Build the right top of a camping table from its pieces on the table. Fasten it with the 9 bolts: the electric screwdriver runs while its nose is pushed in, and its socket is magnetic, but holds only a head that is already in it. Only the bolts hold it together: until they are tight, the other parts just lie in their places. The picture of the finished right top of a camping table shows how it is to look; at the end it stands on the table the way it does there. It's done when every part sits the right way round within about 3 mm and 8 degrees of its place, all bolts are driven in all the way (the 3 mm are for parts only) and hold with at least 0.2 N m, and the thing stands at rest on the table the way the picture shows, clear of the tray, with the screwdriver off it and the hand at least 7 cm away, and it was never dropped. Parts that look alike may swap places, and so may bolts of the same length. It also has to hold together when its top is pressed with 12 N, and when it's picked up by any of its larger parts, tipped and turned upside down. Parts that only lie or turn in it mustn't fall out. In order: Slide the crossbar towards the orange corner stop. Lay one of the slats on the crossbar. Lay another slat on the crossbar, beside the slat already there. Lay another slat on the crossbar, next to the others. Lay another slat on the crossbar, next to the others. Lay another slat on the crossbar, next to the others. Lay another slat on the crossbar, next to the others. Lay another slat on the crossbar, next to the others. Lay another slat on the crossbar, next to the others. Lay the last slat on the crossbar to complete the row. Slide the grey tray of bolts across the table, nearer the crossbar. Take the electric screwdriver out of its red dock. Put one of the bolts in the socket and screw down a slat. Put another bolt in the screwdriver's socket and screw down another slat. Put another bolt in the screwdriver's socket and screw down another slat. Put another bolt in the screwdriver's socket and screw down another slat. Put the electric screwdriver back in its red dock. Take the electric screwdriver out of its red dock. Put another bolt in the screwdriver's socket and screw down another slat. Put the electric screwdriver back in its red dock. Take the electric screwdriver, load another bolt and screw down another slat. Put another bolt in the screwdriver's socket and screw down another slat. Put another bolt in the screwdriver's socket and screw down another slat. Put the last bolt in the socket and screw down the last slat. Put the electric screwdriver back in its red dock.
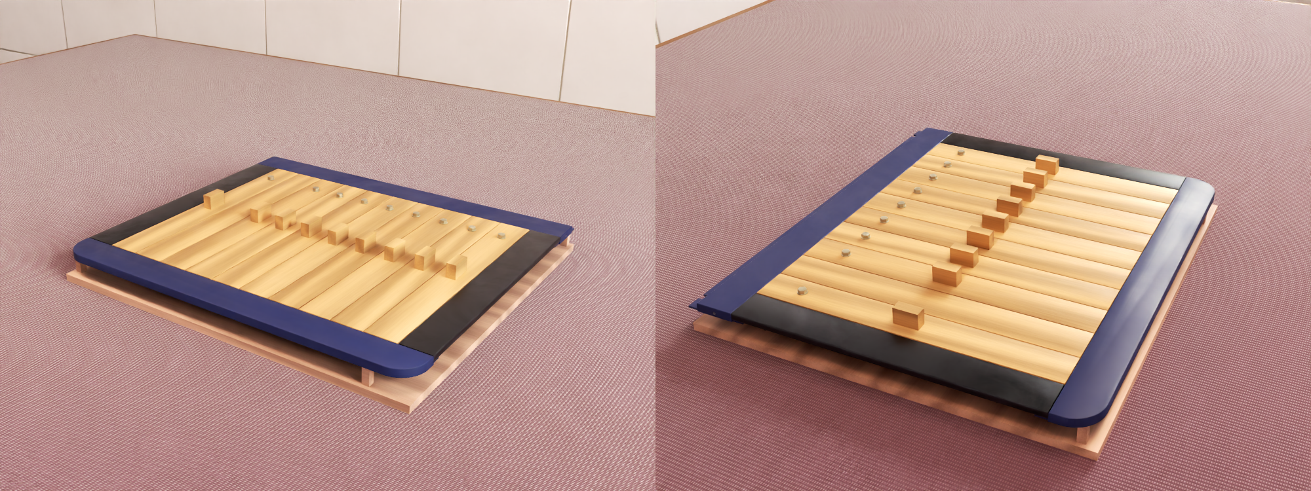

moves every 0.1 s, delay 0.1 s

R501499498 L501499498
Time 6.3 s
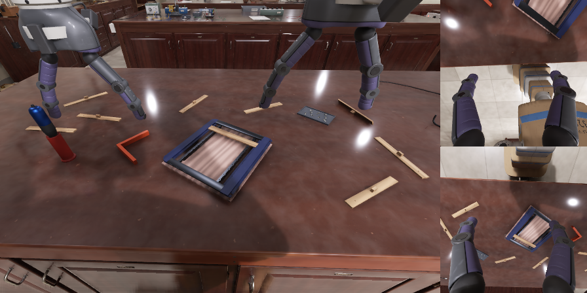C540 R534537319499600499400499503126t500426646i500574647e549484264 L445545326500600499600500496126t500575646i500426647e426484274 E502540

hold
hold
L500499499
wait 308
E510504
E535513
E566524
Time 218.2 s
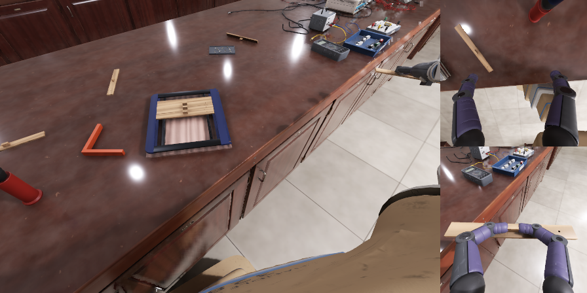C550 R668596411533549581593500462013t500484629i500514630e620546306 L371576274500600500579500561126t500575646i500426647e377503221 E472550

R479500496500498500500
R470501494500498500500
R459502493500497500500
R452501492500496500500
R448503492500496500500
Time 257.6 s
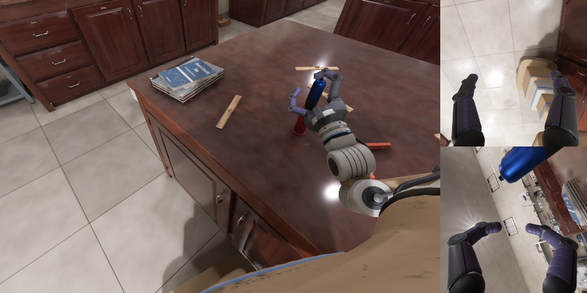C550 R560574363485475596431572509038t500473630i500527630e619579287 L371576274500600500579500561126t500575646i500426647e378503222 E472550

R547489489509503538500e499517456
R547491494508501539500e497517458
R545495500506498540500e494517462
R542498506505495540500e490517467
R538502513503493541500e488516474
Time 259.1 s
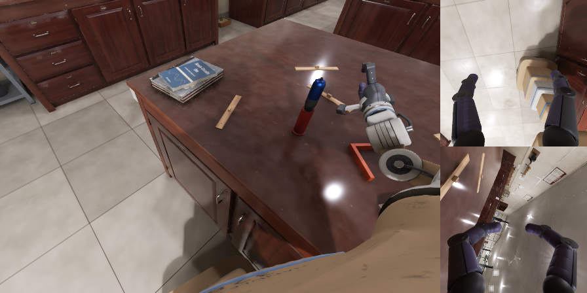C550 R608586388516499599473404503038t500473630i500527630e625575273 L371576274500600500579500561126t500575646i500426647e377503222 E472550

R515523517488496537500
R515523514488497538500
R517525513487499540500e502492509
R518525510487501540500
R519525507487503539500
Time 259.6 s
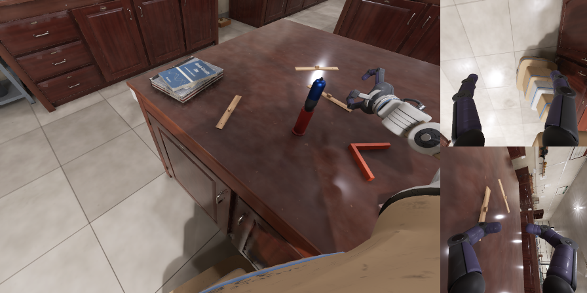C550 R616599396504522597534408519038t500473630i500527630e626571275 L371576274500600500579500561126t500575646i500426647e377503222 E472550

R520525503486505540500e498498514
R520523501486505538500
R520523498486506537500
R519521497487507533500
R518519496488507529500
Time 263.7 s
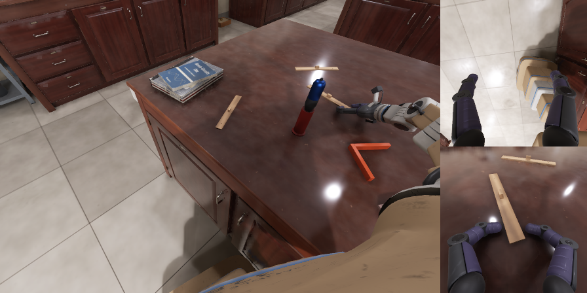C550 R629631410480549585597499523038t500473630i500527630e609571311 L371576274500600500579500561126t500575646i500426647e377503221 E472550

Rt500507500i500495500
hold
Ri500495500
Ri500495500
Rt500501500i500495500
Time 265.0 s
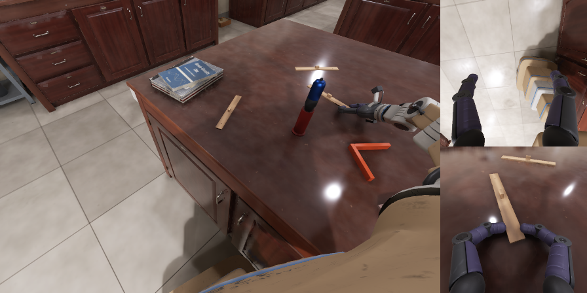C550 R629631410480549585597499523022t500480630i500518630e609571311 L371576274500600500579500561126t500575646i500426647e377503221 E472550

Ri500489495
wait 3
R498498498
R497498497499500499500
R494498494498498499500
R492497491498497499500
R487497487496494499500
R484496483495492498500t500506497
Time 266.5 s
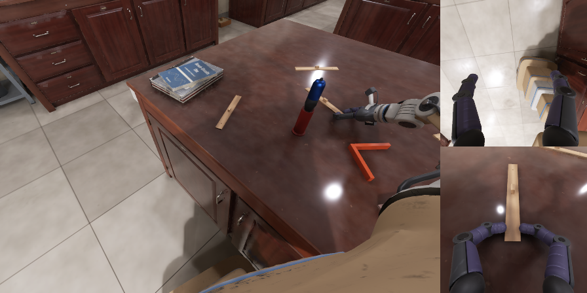C550 R618631399469560574592498540020t500481630i500517630e618569300 L371576274500600500579500561126t500575646i500426647e377503221 E472550

R479497478493489497500e508487496
R479497479494489497500
R480497480494489497500i500490496
R481497480495490496500
R482497481495490496500
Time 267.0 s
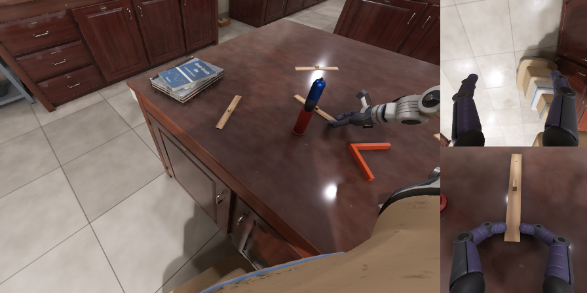C550 R606631388460571558581498558019t500481630i500516630e623564296 L371576274500600500579500561126t500575646i500426647e377503222 E472550

R484499483496492497500
R488498487497494498500t500507496
R492498491497496499500
R495498495498497500500
R498498497
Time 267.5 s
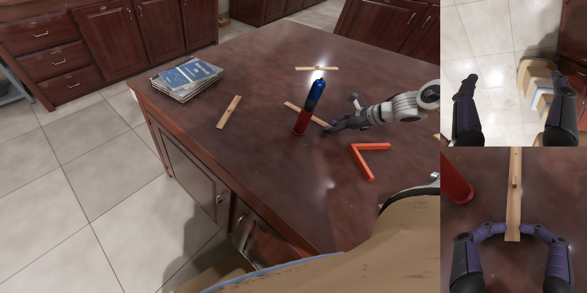C550 R600631382457576549574498567019t500481630i500516631e623562296 L371576274500600500579500561126t500575646i500426647e377503222 E472550

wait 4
Rt500506497i500492496
Rt500502499i500497499
Rt500499500i500501500
Rt500497500i500503500
Rt500494500i500505500
Rt500492500i500510500
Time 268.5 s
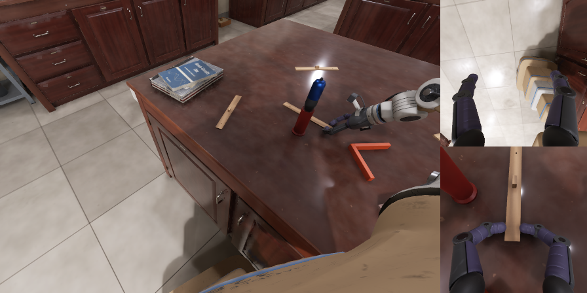C550 R599631381456576548573499568025t500478630i500519631e623561296 L371576274500600500579500561126t500575646i500426647e377503221 E472550

hold
Rt500497500
hold
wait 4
R499497498
R499495498
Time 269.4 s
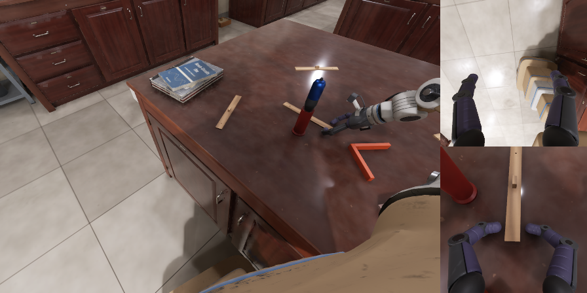C550 R599631382456576548573499568039t500472630i500527631e623561296 L371576274500600500579500561126t500575646i500426647e377503221 E472550

R500492498
R500488499
R497483501
R494479503
R491477507
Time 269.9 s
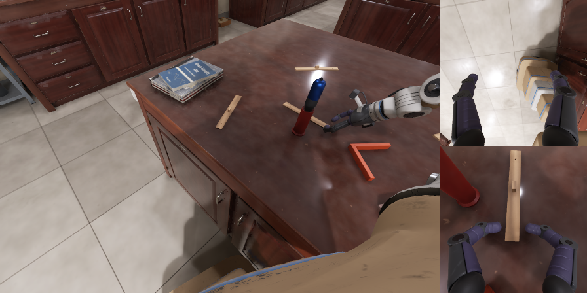C550 R599627382456576548573499568039t500472630i500527631e624560296 L371576274500600500579500561126t500575646i500426647e377503222 E472550

R489476510
R490480510
R493486506
hold
hold
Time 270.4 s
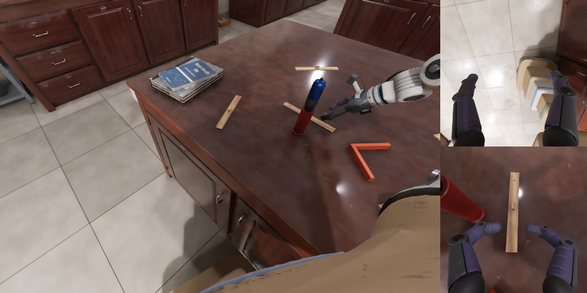C550 R595618387457576548573499568039t500472630i500527631e623555300 L371576274500600500579500561126t500575646i500426647e377503221 E472550

hold
R499498498
hold
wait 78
R499496500502499500500e501496500
R497494503505498500500
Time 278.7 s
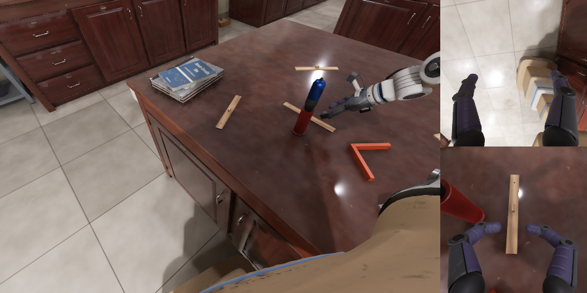C550 R594617387456576548573499568039t500472630i500527631e623555300 L371576274500600500579500561126t500575646i500426647e377503221 E472550

R493490509508495500500
R489486515513492501500
R484481522518489502500
R480477528523487502500
R477472531526485500500
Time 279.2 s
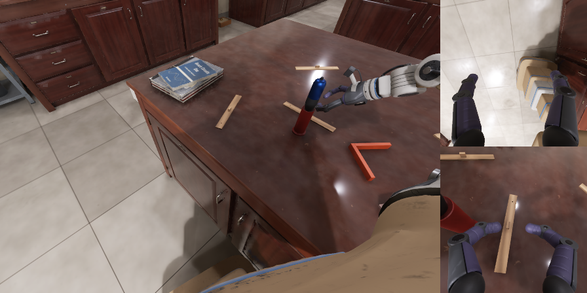C550 R587610398446561559561481576039t500472630i500527631e622552302 L371576274500600500579500561126t500575646i500426647e377503221 E472550

R477471528526485498500
R473468525526485496500
R469466521526485493500
R468465515523485490500
R468465509520485487500
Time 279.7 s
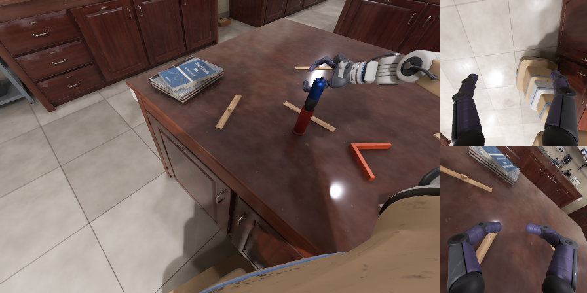C550 R575595410435540564539445574039t500472630i500527631e618556308 L371576274500600500579500561126t500575646i500426647e377503221 E472550

R467464501517485483500
R465464493515485479500
R465465486511485477500
R465468481508485476500
R465471476505484474500
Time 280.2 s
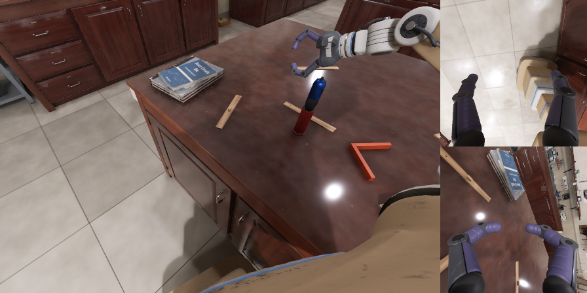C550 R555577408434550556490421560039t500472630i500527631e612550316 L371576274500600500579500561126t500575646i500426647e378503221 E472550

R467474472502484473500
R470477470501484474500e471474525
R474482471499485477500e474469520
R477487472498485480500e477461514
R479492470497483480500 Le501503503
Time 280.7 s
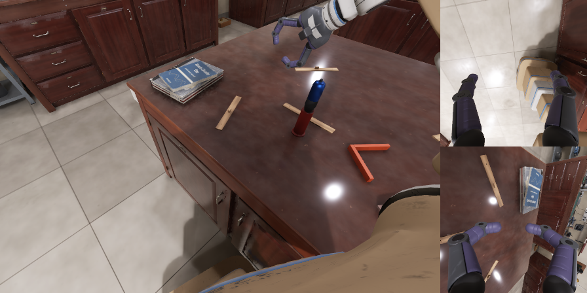C550 R542569396446573541446432550039t500472630i500527631e603540325 L371577274500600500579500561126t500575646i500426647e377502221 E472550

R478493468496480481500
R483503467495479482500
R484507468496476485500
R489519469497472488500e485480501
R493526472498470491500e491486500
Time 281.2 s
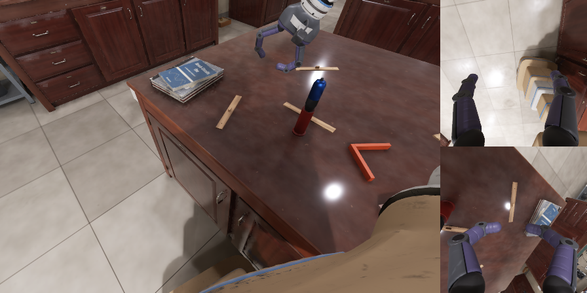C550 R532572378461591516411458520039t500472630i500527631e592520327 L371576274500600500579500561126t500575646i500426647e378503221 E472550

R499525474499471492500e494489499
R504520477501473491500e493489499
R507510478501477488500e487482498
R508499478501481484500e477472497
R506489480500486482500
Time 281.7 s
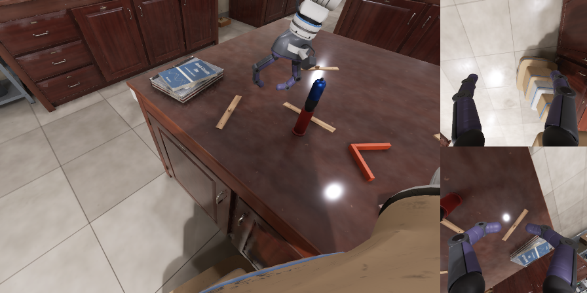C550 R534580366477597501405478477039t500472630i500527631e587511325 L371576274500600500579500561126t500575646i500426647e377503221 E472550

R504484483500491482500e463468495
R501484487499495485500
R501487490499498489500
R500493494e482490498
hold
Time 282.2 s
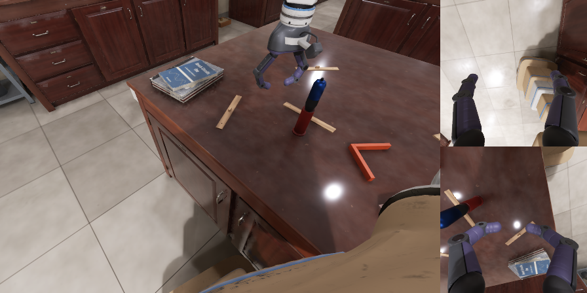C550 R535574360499600499405499469039t500472630i500527631e575499323 L372576274500600500579500561126t500575646i500426647e378503221 E472550

R501499499
R501499499500500500500
hold
hold
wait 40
R501497499 L501498499
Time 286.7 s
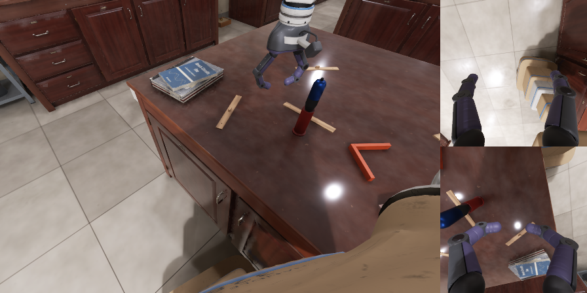C550 R535574360499600499405499469039t500472630i500527631e575499323 L371576274500600500579500561126t500575646i500426647e378503221 E472550

R501492499e497501505 L501493499
R501486499e498495506 L501486499e501487502
R501480499e497485504 L501479499e502480502
R501474499e496476501 L501474498e502475503
R500470498e495471500 L500470498e502471503
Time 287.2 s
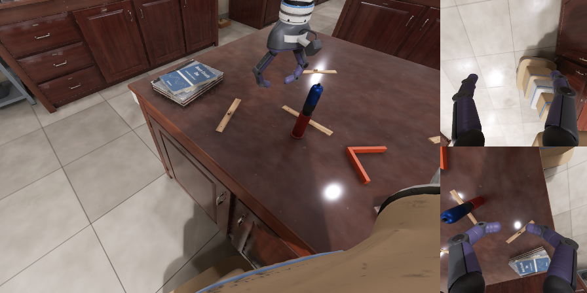C550 R535574361499600499405499469039t500472630i500527631e575502324 L371576275500600500579500561126t500575646i500426647e378504222 E472550

R500466498e496467501 L500466499e501467503
R500465499e496465502 L500465499e500465504
R501464499e497463504 L501464499e498463504
R501466499e498463506 L501466499e496463504
R501470499e500466508 L501470499e494466505
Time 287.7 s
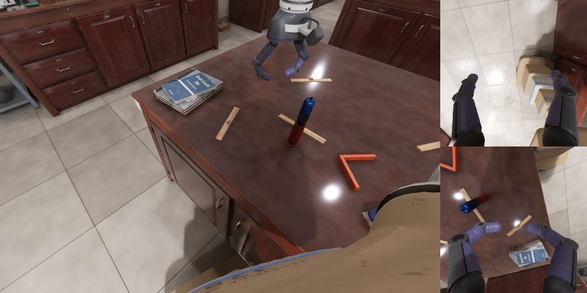C550 R534569362499600499405499469039t500472630i500527631e572498323 L371571276500600500579500561126t500575646i500426647e380499223 E472550

R500474499e500469510 L501474500e492469505
R500481499e501474511 L501481499e491474505
R500488499e501480511 L500488499e490481504
Re501489510 Le491490504
L501498499
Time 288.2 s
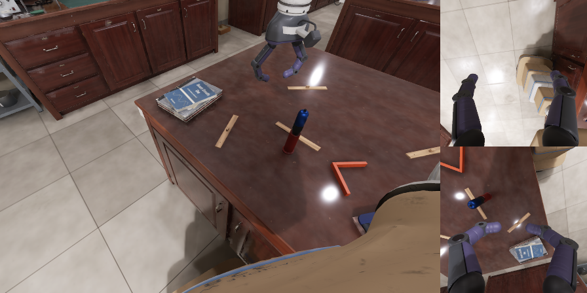C550 R534572363499600499405499469039t500472630i500527631e572500324 L370574276500600500579500561126t500575646i500426647e380502224 E472550

R501499499
hold
hold
hold
B500500498
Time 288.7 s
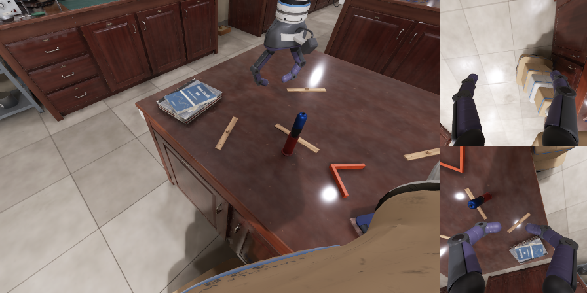C550 R534574363499600499405499469039t500472630i500527631e573501325 L370576276500600500579500561126t500575646i500426647e378503224 E472550

B502501488
B505503474
B508504458
B510505445
B512506435
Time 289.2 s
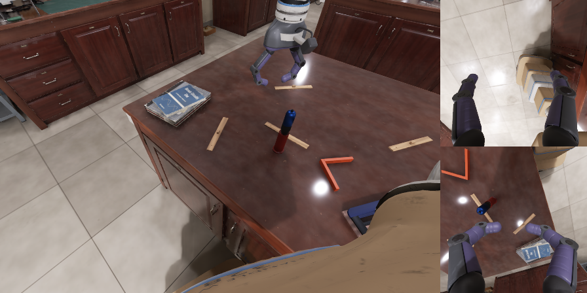C550 R534574363500600499405499469039t500472630i500527631e571501327 L370576277500600500579500561126t500575646i500426647e379503221 E472550

B513507430
B514507425
B514506428
B513506432
B511506441
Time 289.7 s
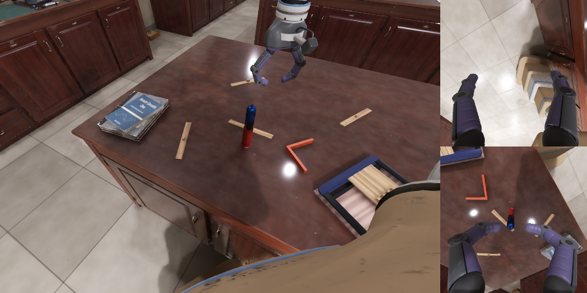C550 R534574363499600499405499469039t500472630i500527631e571501327 L370576277500600500579500561126t500575646i500426647e379503220 E472550

B509505453
B506503467
B503501483
B501501490
B502503483
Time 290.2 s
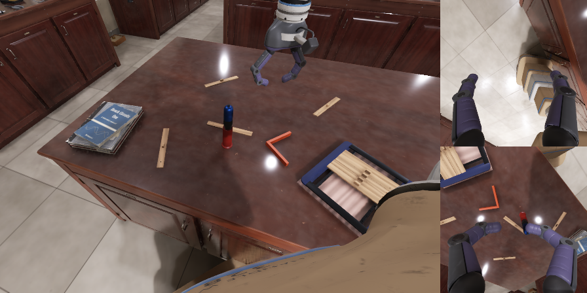C550 R534574363499600499405499469039t500472630i500527631e573501325 L370576276500600500579500561126t500575646i500426647e378503223 E472550

B504506469
B506508454
B507509443
B508511433
B509512428
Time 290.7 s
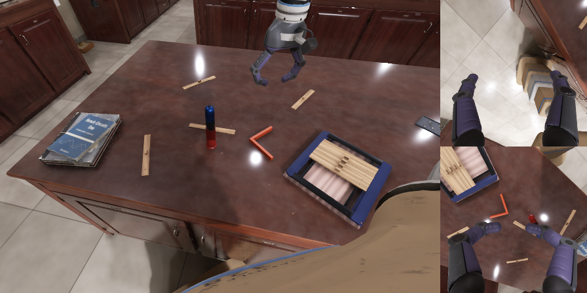C550 R534574363500600499405499469039t500472630i500527631e571501327 L370576277500600500579500561126t500575646i500426647e379503221 E472550

B509512427
B509512427
B508511434
B506509444
B505507457
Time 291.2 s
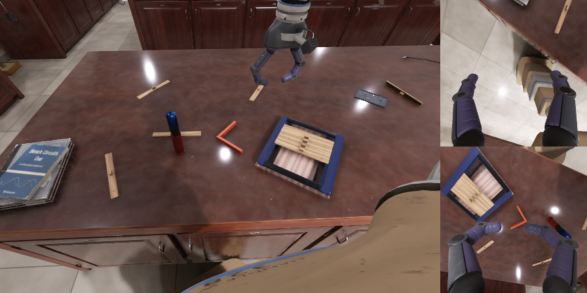C550 R534574363499600499405499469039t500472630i500527631e573501325 L370576276500600500579500561126t500575646i500426647e378503224 E472550

B503505471
B502503486
B501502490
B500504480
B500507465
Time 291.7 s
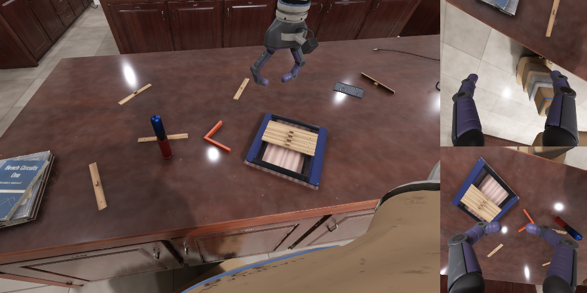C550 R534574363499600499405499469039t500472630i500527631e573501326 L370576276500600500579500561126t500575646i500426647e378503223 E472550

B501510452
B502513441
B502514432
B503515427
B503515426
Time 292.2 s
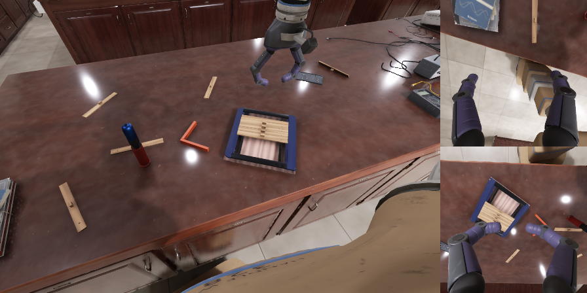C550 R534574363499600499405499469039t500472630i500527631e573501325 L370576277500600500579500561126t500575646i500426647e378503224 E472550

B502514430
B502513435
B502511446
B501509459
B500505475
